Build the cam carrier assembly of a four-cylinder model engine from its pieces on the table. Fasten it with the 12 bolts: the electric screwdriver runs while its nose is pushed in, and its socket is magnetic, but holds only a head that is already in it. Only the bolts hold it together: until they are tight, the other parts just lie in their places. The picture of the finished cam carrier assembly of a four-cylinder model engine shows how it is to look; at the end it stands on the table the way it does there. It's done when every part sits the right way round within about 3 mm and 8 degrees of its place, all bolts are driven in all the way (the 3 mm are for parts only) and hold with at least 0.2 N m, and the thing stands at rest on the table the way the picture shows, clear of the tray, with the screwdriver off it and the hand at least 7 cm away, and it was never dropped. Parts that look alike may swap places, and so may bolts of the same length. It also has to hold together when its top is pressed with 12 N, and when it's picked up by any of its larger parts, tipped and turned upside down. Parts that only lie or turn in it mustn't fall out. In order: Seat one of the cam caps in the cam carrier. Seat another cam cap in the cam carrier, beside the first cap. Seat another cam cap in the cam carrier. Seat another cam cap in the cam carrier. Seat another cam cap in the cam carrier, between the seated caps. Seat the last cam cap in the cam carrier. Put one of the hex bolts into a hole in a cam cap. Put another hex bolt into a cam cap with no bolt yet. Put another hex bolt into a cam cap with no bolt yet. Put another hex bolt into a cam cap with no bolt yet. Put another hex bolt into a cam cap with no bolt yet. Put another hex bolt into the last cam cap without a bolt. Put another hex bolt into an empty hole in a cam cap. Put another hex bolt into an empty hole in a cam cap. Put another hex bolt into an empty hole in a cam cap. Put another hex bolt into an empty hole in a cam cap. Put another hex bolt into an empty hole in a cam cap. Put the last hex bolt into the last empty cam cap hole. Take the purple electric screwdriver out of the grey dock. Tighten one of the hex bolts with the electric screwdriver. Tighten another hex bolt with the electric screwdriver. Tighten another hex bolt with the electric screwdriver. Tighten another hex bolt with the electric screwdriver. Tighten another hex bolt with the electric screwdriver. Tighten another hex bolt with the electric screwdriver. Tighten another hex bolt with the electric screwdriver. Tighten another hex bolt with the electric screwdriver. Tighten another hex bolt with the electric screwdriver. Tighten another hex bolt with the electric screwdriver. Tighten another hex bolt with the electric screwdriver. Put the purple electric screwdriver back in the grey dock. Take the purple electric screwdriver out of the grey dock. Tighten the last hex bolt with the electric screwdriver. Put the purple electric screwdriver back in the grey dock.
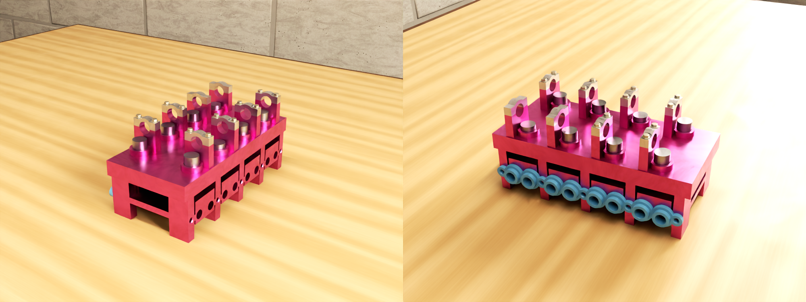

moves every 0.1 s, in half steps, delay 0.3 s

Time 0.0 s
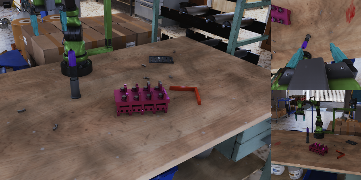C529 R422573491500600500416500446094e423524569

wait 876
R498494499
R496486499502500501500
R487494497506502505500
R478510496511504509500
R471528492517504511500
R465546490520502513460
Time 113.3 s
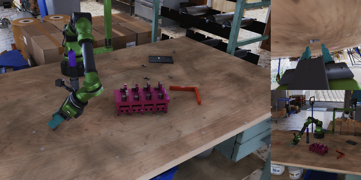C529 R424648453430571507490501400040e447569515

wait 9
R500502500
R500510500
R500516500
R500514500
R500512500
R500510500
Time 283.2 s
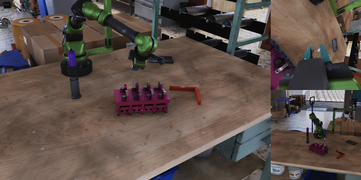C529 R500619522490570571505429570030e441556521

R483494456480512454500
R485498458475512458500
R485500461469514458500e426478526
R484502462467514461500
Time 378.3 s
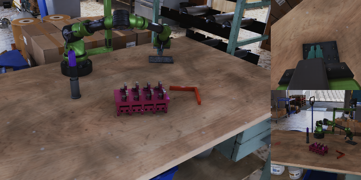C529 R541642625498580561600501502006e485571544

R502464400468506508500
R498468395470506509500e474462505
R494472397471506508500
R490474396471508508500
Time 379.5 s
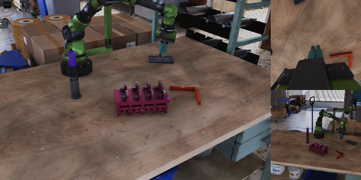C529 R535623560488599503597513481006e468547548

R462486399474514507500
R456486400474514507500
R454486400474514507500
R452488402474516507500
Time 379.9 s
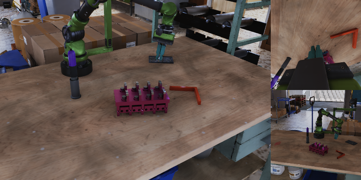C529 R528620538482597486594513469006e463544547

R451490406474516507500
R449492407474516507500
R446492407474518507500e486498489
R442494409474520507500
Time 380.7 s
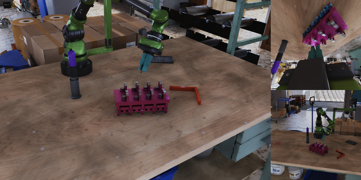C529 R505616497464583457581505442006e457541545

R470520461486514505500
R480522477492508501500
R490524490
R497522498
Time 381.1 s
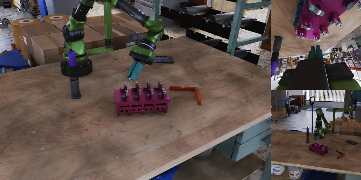C529 R495619484455575451573499431006e458544542

R500516500
R500512500
R500508500
R500506500
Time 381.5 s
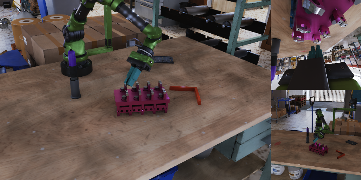C529 R494624483454574450572498431006e458545541

R502504501
R502504501
Re498504493
hold
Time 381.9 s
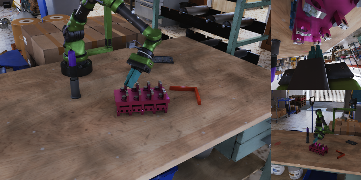C529 R494625483454574450572498431006e458545540

hold
hold
hold
hold
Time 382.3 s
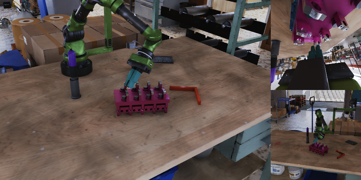C529 R494625483454574450572498431006e458546539

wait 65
R500500500500500503500
R500500500502500504500
R500500500502500504500
R500500500502500504500
hold
R500500500500500503500
hold
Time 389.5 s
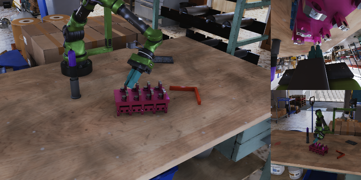C529 R494625483452573451572501431006e459547539

hold
hold
hold
hold
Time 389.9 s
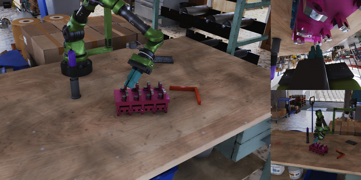C529 R494625483451573451572502431006e460547539

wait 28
R500502503
R500504503
R500506503
R499506502
hold
R500502500
R500504500
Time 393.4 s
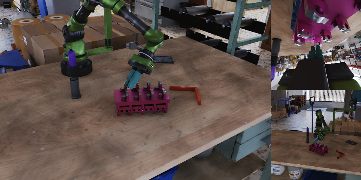C529 R494626483451573451572502431006e460547539

hold
hold
R500502500
hold
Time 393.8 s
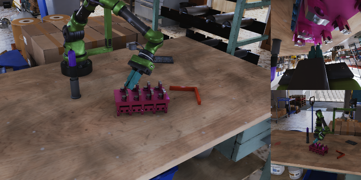C529 R494627483451573451572502431006e460547539

hold
R500502500
hold
hold
hold
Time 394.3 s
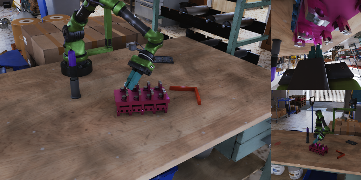C529 R494627483451573451572502431006e460548539

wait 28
R502504501
R503506500
R503506500
R503506500
R502506501
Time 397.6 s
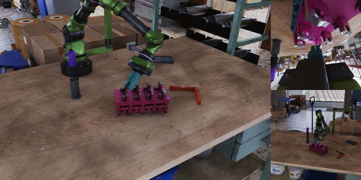C529 R494628483451573451572502431006e461548539

R500504500
hold
R498502499
hold
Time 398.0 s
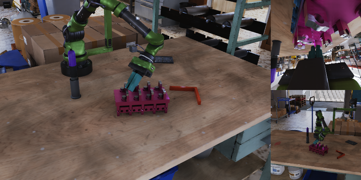C529 R495629483451573451572502431006e461549538

R500502500
hold
hold
hold
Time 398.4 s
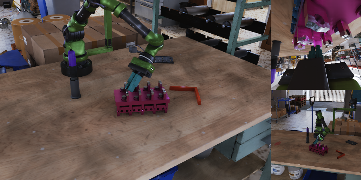C529 R495630483451573451572502431006e461549538

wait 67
R500500500501500498514
R500500500500500500505
R500500500500500500500
hold
hold
R500492500
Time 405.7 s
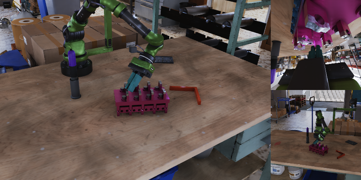C529 R495630483451573451572502431008e461549538

R500482500
R500468500
R500458500
R505458504503500500500
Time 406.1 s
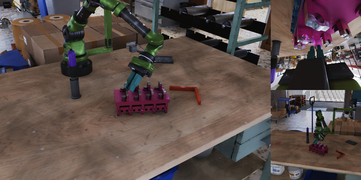C529 R495628483452573451572502431011e461548539

R511466511
R520472526511496499500
R532478540524490496500
R546486558533486493500
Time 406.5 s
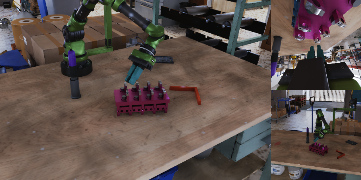C529 R496619484452574452572503431011e459545542

R558494576537484491500
R565498589539484490500e507506498
R565504592539484490500
R563508592537484488500
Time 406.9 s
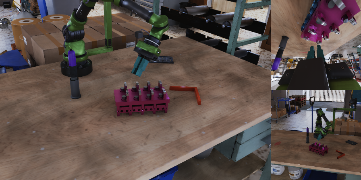C529 R505616497460585466579514440011e460544544

R562510596535486487500
R558510598533488487500
R556514600533488487500
R555516599531488486500
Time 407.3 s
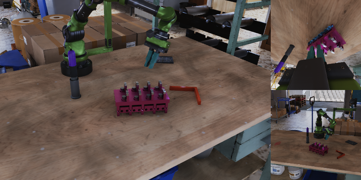C529 R519617517470595487587521455011e463546543

R551518601531490486500
R547518603530490488500e517522491
R544520600528490487500
R541522600527492485500
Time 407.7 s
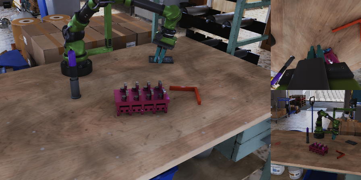C529 R531620539479598508592522468011e467549543

R538522604527494485500
R536522604525496487500
R533524604524496486500
R530526602524496486500
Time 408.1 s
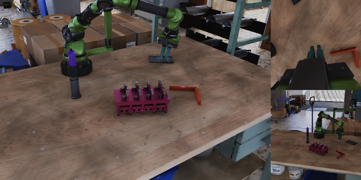C529 R540625562488596526596518478011e471554542

R527526602524496486500
R526530604524498486500
R523532604522500484500
R520536602521500486500
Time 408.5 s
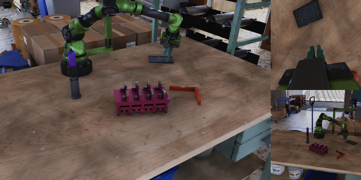C529 R546630584496590543598512484011e475559542

R516540599521502486500e525544497
R512542585518502486500
R508540567514502488500
R506536545511502493500
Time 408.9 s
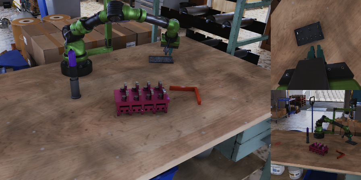C529 R551639609506581559599504485011e481567542

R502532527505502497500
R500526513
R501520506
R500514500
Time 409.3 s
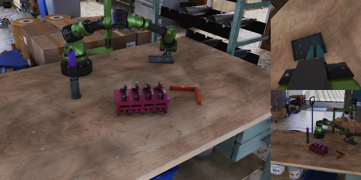C529 R551646618510577563599500484011e485574542

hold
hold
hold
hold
